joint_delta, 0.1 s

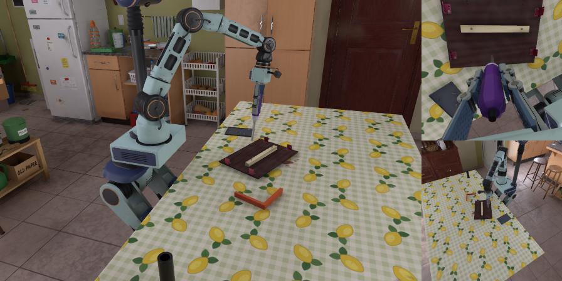R joints -53 27 -15 88 0 75 49, 398 296 208, -7 -20 -98, -16 -97 21, 28. Torso joints 278. Base. Camera 677 -1083 726, -31 85 -43, 94 33 -3

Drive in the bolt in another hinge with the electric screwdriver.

R511535515435532488497473 B500500500
